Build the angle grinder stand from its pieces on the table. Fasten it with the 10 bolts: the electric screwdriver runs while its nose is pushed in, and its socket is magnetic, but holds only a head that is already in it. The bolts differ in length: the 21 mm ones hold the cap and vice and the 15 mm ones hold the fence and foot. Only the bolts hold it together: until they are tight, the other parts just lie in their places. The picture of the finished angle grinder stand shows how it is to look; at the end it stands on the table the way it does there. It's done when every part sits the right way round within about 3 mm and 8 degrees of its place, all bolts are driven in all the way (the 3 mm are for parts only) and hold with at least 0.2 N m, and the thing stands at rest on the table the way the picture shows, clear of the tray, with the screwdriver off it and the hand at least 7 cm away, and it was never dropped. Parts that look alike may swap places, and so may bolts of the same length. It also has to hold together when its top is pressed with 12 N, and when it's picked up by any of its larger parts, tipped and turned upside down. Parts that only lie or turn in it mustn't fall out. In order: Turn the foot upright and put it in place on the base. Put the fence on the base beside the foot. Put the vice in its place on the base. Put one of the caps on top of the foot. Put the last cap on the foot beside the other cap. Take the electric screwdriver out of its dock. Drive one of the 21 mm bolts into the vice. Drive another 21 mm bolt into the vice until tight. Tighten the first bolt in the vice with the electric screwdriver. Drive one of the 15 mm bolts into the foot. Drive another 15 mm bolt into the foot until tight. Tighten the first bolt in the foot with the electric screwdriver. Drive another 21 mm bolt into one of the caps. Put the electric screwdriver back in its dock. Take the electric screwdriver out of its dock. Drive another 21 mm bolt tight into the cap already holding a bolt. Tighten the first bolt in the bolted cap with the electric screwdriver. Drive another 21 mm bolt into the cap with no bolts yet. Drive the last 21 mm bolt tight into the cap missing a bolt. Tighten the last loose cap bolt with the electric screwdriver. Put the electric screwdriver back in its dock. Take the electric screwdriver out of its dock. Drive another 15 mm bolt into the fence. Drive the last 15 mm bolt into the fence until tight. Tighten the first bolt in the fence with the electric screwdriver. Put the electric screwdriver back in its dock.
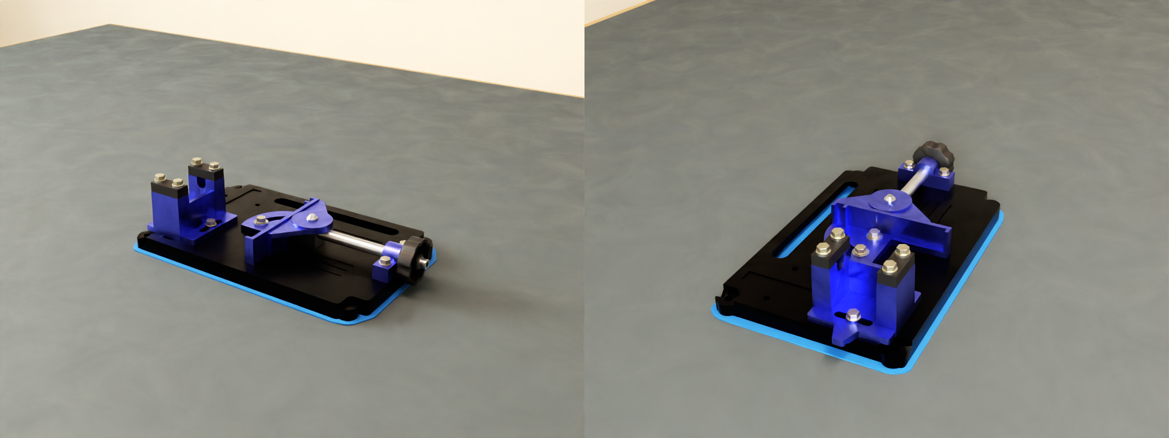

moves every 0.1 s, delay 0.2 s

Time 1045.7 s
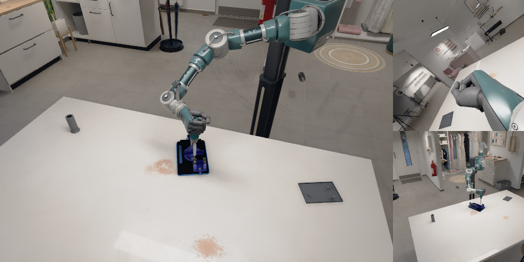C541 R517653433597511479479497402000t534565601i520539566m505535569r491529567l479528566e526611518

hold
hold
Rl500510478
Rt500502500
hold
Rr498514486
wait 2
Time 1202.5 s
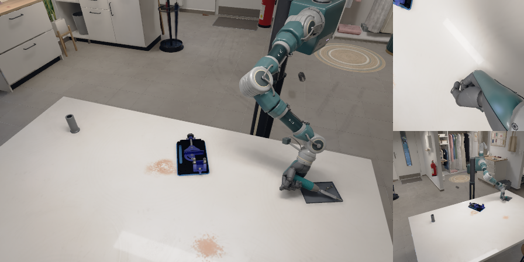C541 R590710396469545416482583552000t535565602i520541565m505536569r491530566l479529565e558621456

R501499503
R501494500498500502500r498513486
R501491497489496504500
R502490496484494505500
R502490496482493505500
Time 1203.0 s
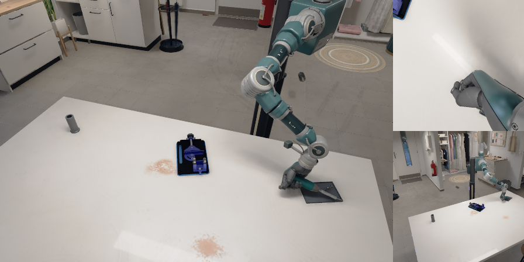C541 R590711397466556424487577563000t535565602i520540565m505536569r491530566l479529565e558621455

R503491497482493505500i500507492
R503491498482493505500i500506492
R503491498482493504500
R503491498481493505500
R503490498481493505500
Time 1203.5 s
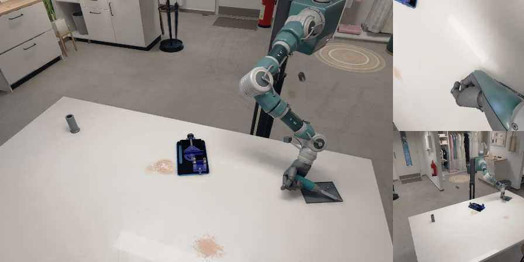C541 R591706394473526407472590534000t535565602i520540565m505536569r491530566l479529565e557623457

R504490499482493505500
R504490500482493505500
R504490501482493505500
R504490502482493504500r499513487
R505490503482493504500i499506492
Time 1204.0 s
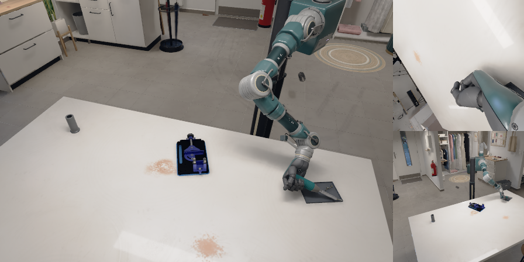C541 R593700392484493402461592499000t535565602i521540565m505536569r491530566l479529565e558628459

R505490504482493505500
R505491504482493505500
R504495503486494503500
R502499502
R501502501
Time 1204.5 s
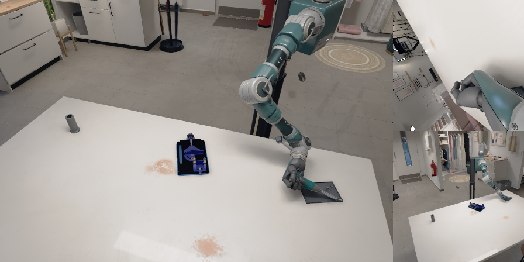C541 R596694393498462408454582467000t535565602i521540565m505536569r491530566l479529565e560634461

R500503501
R500504501505502498500
R498506500512505496500
R498508500517507495500
R498509500519507495500
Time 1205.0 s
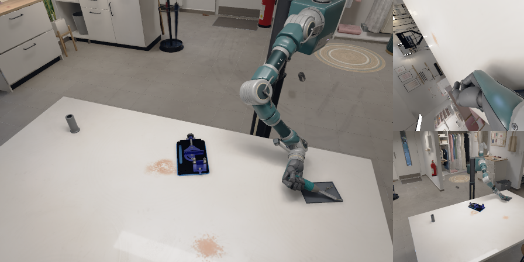C541 R595695393498461408456583466000t535565602i521541565m505536569r491530566l479529565e560634461

R498509500520507495500m500506486
R497510500520508494500
R498510501520508494500
R498509502520508495500
R499508503520508495500l500511483
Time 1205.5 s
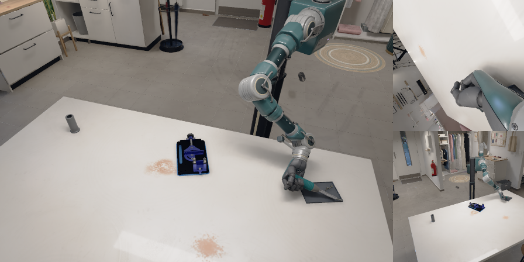C541 R593701392484492402463593499000t535565602i521541565m506536569r491530566l479529565e558627459

R498508503520508495500
R497508504520507495500
R498508504519507495500l499510483
R498507506519508495500
R498507507519508495500
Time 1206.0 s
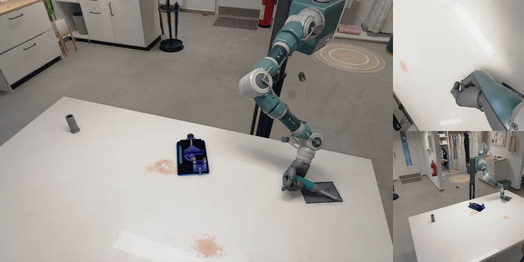C541 R592707393474526407473590533000t535565602i520541565m506536569r491530566l480529565e557623457

R498507507520508495500
R498507507519507495500
R499503505513505497500r498513486
R500498502503501500500
R501494500496499502500m499507487
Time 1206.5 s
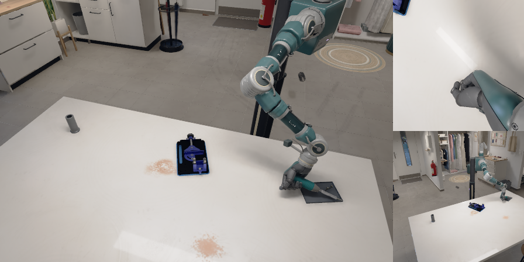C541 R591712397468557424488577563000t535565602i520541565m506536569r491530566l479529565e558621455

R501493499494498503500l499510483
R499493500495499502500
R496494503r498513487
R496490506
R499484508500500500500
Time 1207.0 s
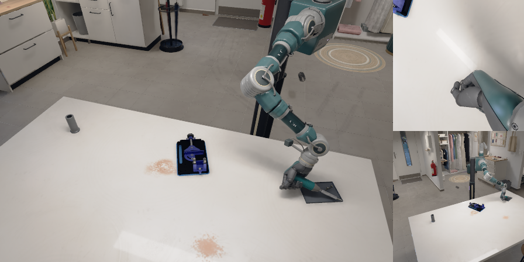C541 R590710396467551421485580558000t535565602i520540565m505536569r491530566l479529565e557620456

R503479508
R504480509
R503485508
R502490506m500507487
R501494504
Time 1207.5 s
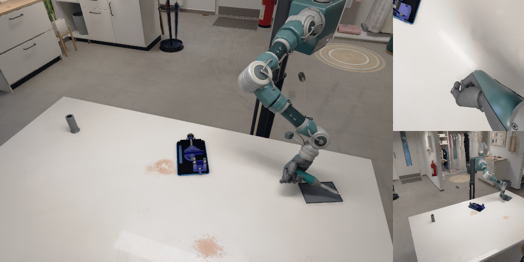C541 R590702400467551420484580558000t535565602i520540565m505536569r491530566l479529565e555614456

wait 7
Rr499513487
hold
hold
hold
hold
hold
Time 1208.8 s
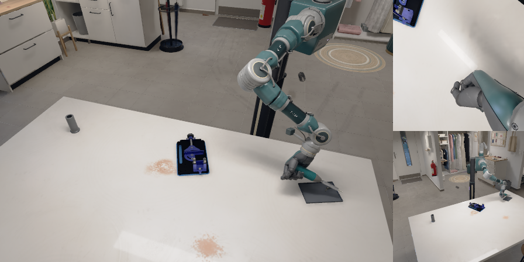C541 R591701401467551421484580558000t535565602i520540565m505536569r491530566l479529565e555614456

hold
hold
hold
hold
hold
hold
Rr498513487
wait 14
Rl499511484
hold
hold
hold
hold
hold
hold
hold
Rl499510483
hold
hold
hold
hold
hold
hold
hold
Rr499513486
hold
hold
hold
hold
Rl500510482
hold
hold
hold
hold
Rr498513487l499510483
hold
hold
hold
hold
hold
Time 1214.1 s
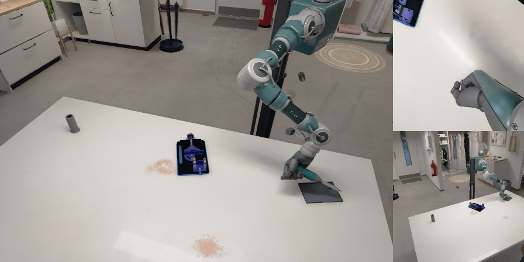C541 R591701401467551421484580558000t535565602i520540565m506536569r491530566l479529565e555614456

hold
hold
hold
Rm500507488
hold
hold
hold
Rl499510482
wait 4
Rr498513486
Rm499507487
hold
Ri500506493
hold
R500498502
R500493502
R501487503500500498500
R500480512498505498500
R499478526495511498500
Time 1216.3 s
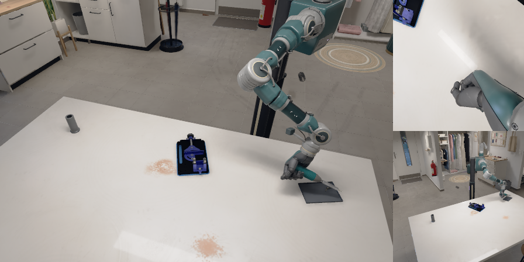C541 R591699401467551421484580558000t535565602i520540565m505536569r491530566l479529565e554612456

R497480537493515497500
R496484542493517497500m500507487
R494489542493518497500
R493494542493518496500
R493498541492518495500r499513487
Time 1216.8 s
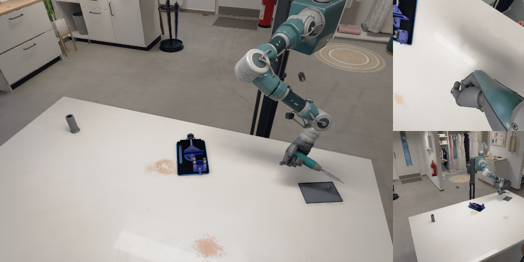C541 R589690416452545425499586552000t535565602i520540565m505536569r491530566l479529565e551604457

R495500541493519495500
R496503539493519495500
R496506538493518494500
R498508537493518494500
R500508536494518494500
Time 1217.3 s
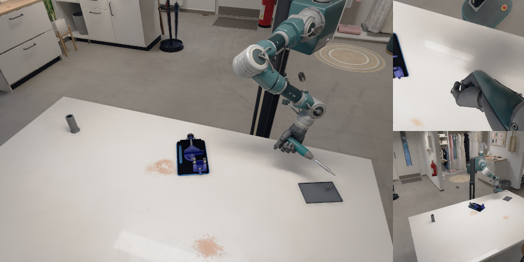C541 R585690436433540438520591537000t535565602i521540565m505536569r491530566l479529565e550602457

R502508533494518493500i499506493
R502509531493518492500
R503510529493518492500
R505510527494517492500
R507510524494517491500
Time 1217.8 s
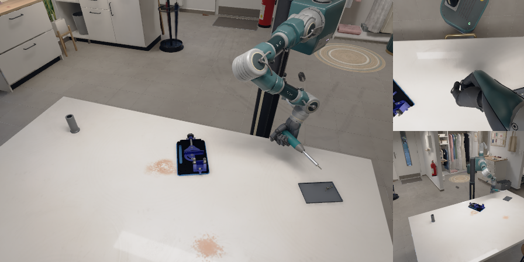C541 R585695453420542457538591517000t535565602i520540565m505536569r491530566l479529565e550606458

R508511521494517491500l500510482
R509511518495517491500m500506487
R510510516495517490500
R510508514495517490500
R510508513495517490500r498513487
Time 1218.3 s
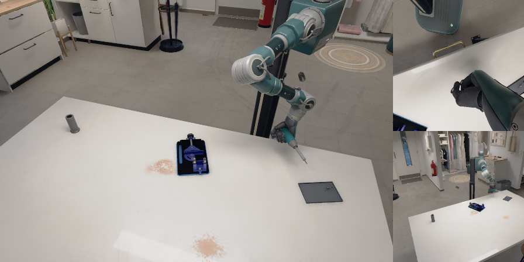C541 R588701464417551477553585496000t535565602i521541565m506536569r491530566l480529565e550611459

R511507509495517489500
R512506506495516489500
R512503504495516489500l499510482
R512501503495516488500i499506492
R511499500496516488500
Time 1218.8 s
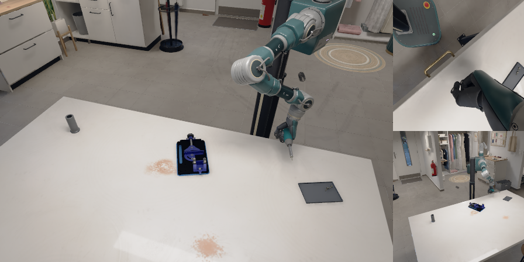C541 R594706470423564497562574473000t535565602i520541565m506536569r491530566l480529565e549610460

R510498498496516488500
R510496496496516487500
R510494496497515487500
R509492494497514487500
R507490492497515487500
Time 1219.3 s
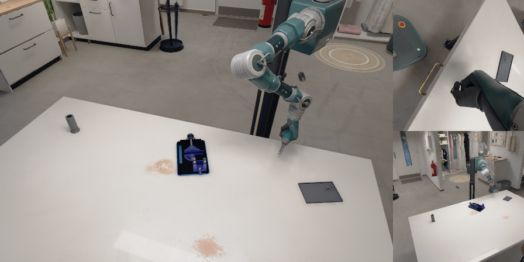C541 R599706469440579513565558451000t535565602i520540565m506536569r491530566l479529565e549602459

R505487490497515486500
R504485490498514486500
R502483489498514486500
R501482488498514486500
R498480487498514486500r498513486
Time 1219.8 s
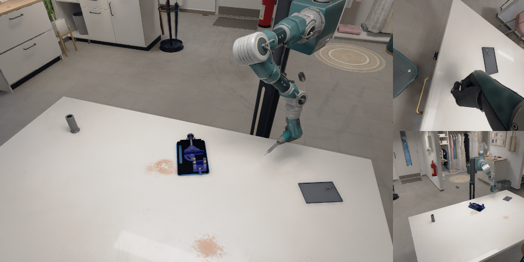C541 R603701465465591523562541434000t535565602i520540565m506536569r491530566l479529565e550584458

R496479487498513485500
R493477486498513485500m499506486e490469522
R491476486499513485500
R488474485499512485500l499510483
R485473485500511484500
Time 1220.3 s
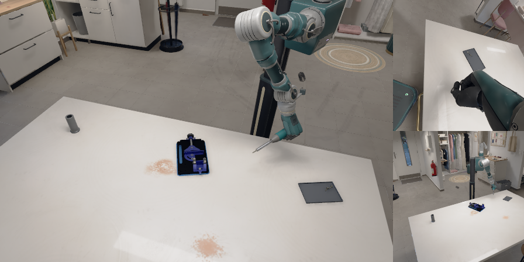C541 R602691458495596527553525419000t535565602i520540565m505536568r491530566l479529565e547567466

R482472486500511484500
R480471488500511484500
R478471489500511484500
R476471488500511484500m500507487r499513487
R473471488500510483500
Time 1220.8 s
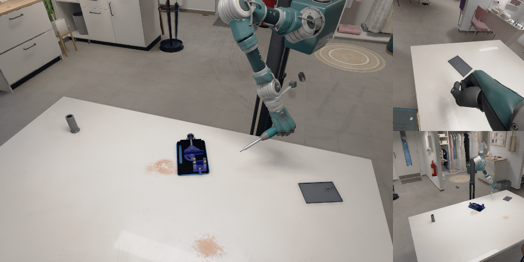C541 R595678451527593526542512410000t535565602i520540565m505536568r491530566l479529565e533565494

R471471489500509483500
R468472490501508483500
R466473490501508483500i499507493
R464475490501508483500
R462476491501507483500
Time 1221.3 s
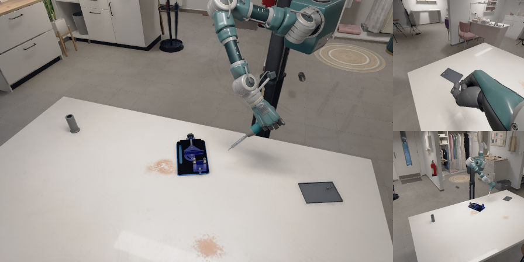C541 R581664446558579520529503404000t535565602i520540565m505536568r491530566l479529565e527572518

R459478492501507482500
R458479492501506482500l500510483
R457482493501506482500
R457485495502505482500
R457489496502504482500
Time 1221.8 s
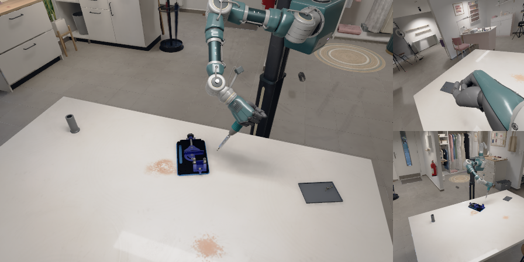C541 R561651441582555513517498401000t535565602i520541565m505536568r491530566l479529565e525580523

R457491497501504482500e497530487
R457496497501504482500l499510483
R457501497501503481500
R464505497501502484500
R474509498501501488500r498513488
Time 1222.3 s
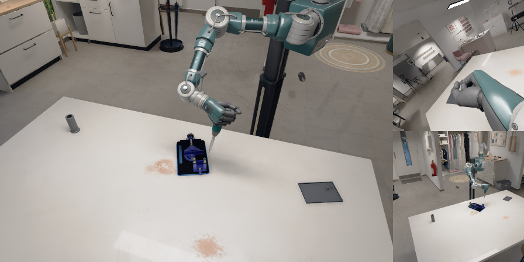C541 R538646439597524507508497400000t535565602i520541565m505536568r491530566l479529564e524595517

R487510499501500493500
R497510500
R503507500
hold
R502500500500500502500i500506493
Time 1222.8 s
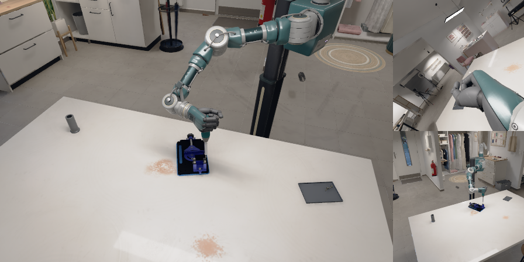C541 R528651438600508506506497400000t535565602i520541565m505536568r491531566l479529564e525606511

R502499500
R502499500500500502500
Rm500507488
hold
Rr498513487
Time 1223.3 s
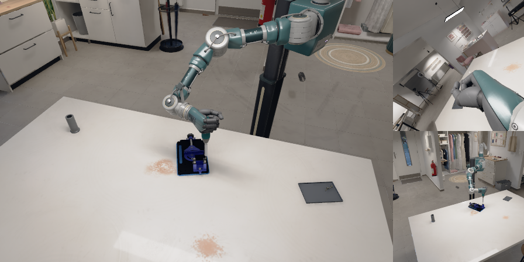C541 R528651438599509506506497400000t535565602i520541565m505536568r491530566l479529564e525606511

hold
hold
Rm499507488
R502498500500500502500
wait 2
R502499501l499510484
Rr499513487
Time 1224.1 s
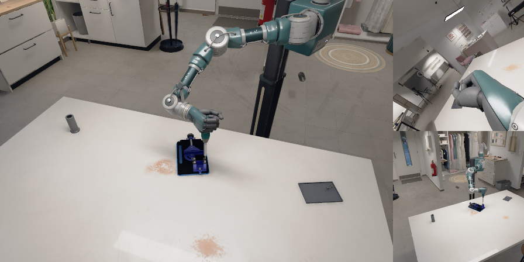C541 R528651438599510506506497400000t535565602i520541565m505536569r491530566l479529564e525605511

hold
hold
Rm500507488
hold
hold
hold
hold
hold
hold
hold
hold
hold
Ri501506493
hold
Rr498513487
Ri500507493
hold
Rl500510484
hold
hold
hold
Ri499507493l499510484
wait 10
Rl499510484
hold
Rm500507487
hold
hold
hold
hold
hold
Ri499507493
R502499500
hold
R501500501
R501500501
hold
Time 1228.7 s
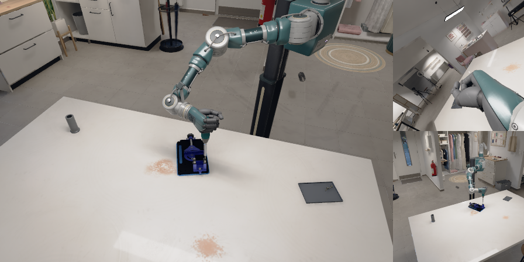C541 R528651438599510506506497400000t535565602i521541565m506536568r491530566l479529565e525606511

R502500500i498507493
R502501500
hold
hold
R501501500
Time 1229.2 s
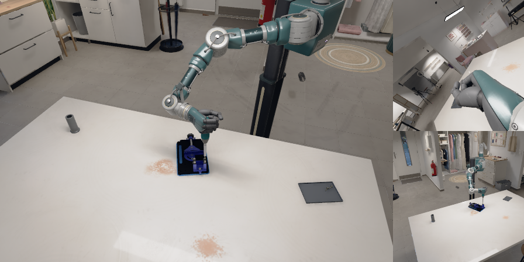C541 R528652438599510506506497400000t535565602i521541565m506536569r491531566l479529565e525606511

R501502500
R502499500500500501500
R502498500
hold
hold
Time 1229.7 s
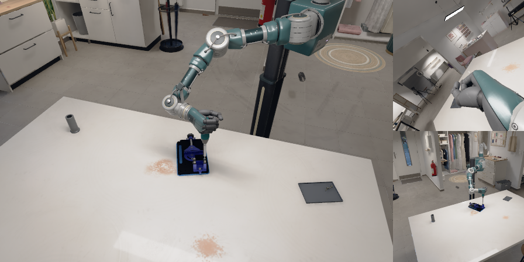C541 R528652438599511506506497400000t535565602i520541565m506536569r491531566l479529565e525606510

hold
hold
hold
Rl499510483
hold
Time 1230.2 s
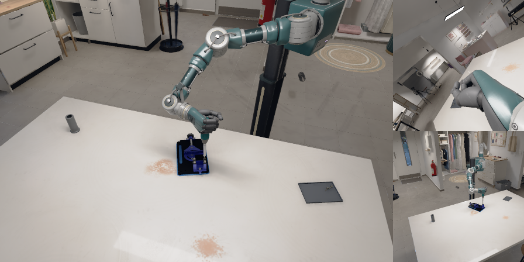C541 R528652438599511506506497400000t535565602i520541565m506536569r491531566l479529565e525606511

R502499501
hold
Rm499507487
R502500500
Ri499506492
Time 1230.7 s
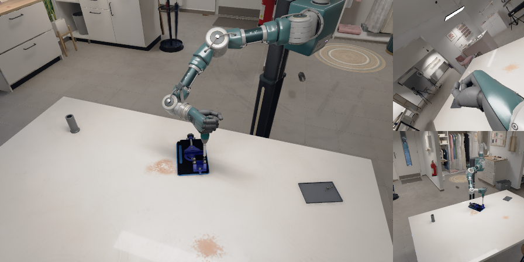C541 R528652438599511506506497400000t535565602i520541565m505536569r491531566l479529564e525606511

R502499500500500501500
hold
hold
hold
hold
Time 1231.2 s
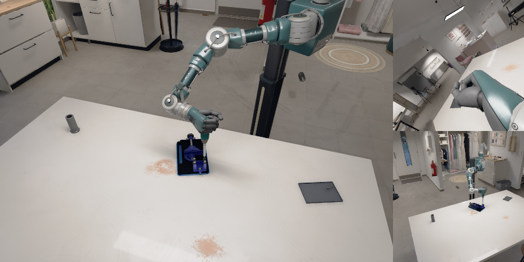C541 R528652438599511506506497400000t535565602i520541565m505536568r491530566l479529564e525606511

Rm500507487
hold
hold
hold
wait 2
Rr499513487
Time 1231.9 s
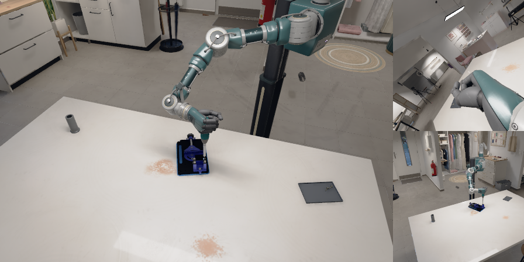C541 R528652438599511506506497400000t535565602i520541565m505536568r491531566l479529564e525606511

Rl500510483
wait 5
Rm500507487
hold
Ri498507493
Rl499510483
hold
R502498500
R502497500501501500500
R502496500
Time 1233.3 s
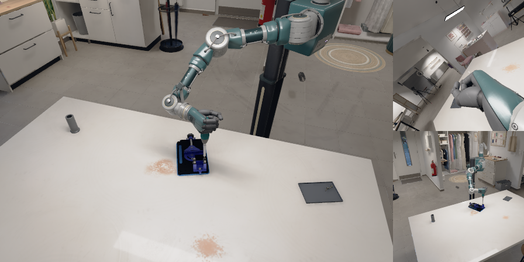C541 R528652438599511506506497400000t535565602i520541565m505536569r491531566l479529564e525606511

R503497501
R504498501
R504499501r498512486
R503500501500500502500
R502501501
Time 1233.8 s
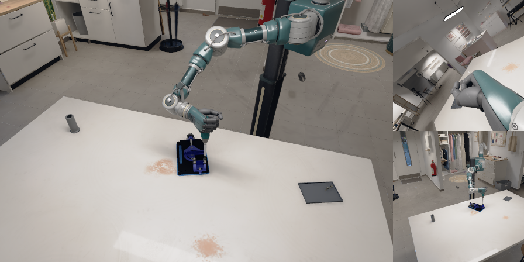C541 R528651438599510505505498400000t535565602i520541565m505536569r491530566l479529564e524605512

R502501500i499506493
hold
R502500499
R502500500r499513487
R501501500
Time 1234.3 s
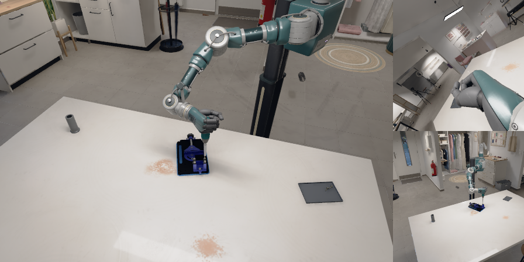C541 R528652438599511505505498400000t535565602i520541565m505536568r491530565l479529564e524605511

R501501501
R501501501
R502501501
R502501501
R503502501
